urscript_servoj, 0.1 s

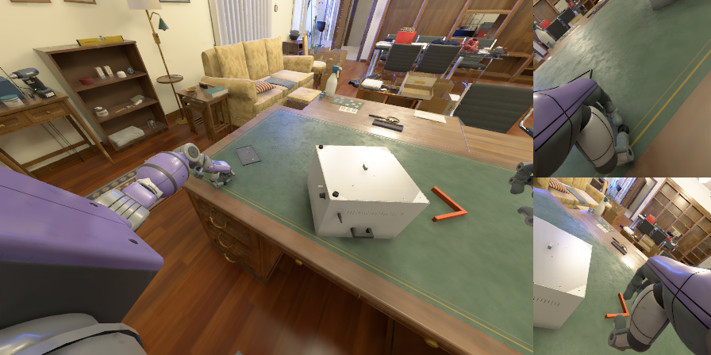R joints 69 37 -15 120 40 -98 22, 545 -216 312, 20 0 -98, 96 18 20, 15, tips 17 26 107, 17 68 108, 7 43 74, -10 40 66. L joints 45 47 -4 59 73 -58 -50, 513 487 -4, 0 0 -100, -94 34 0, 3, tips 18 -33 106, 18 -59 108, 6 -44 67, -10 -40 59. Torso joints 430. Base. Head 32 44. Camera 156 44 556, 61 39 -69, 54 -84 0
servoj([1.2084, 0.6534, -0.2596, 2.0964, 0.7044, -1.7047, 0.3861]) # right
rq_move(216) # right
set_thumb([0.017, 0.026, 0.107]) # right
set_index([0.017, 0.068, 0.108]) # right
set_middle([0.007, 0.043, 0.074]) # right
set_ring([-0.010, 0.040, 0.066]) # right
servoj([0.7796, 0.8204, -0.0620, 1.0236, 1.2769, -1.0045, -0.8655]) # left
rq_move(246) # left
set_thumb([0.018, -0.033, 0.106]) # left
set_index([0.018, -0.059, 0.108]) # left
set_middle([0.006, -0.044, 0.067]) # left
set_ring([-0.010, -0.040, 0.059]) # left
set_torso([0.430])
set_base([0.000, 0.000, 0.0000])
set_head([0.5672, 0.7679])

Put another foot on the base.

rq_move(215) # right
set_thumb([0.017, 0.025, 0.107]) # right
servoj([0.7806, 0.8201, -0.0632, 1.0245, 1.2752, -1.0048, -0.8632]) # left
rq_move(255) # left
set_thumb([0.018, -0.036, 0.105]) # left
set_index([0.019, -0.054, 0.106]) # left
set_middle([0.006, -0.044, 0.065]) # left
set_ring([-0.010, -0.041, 0.059]) # left
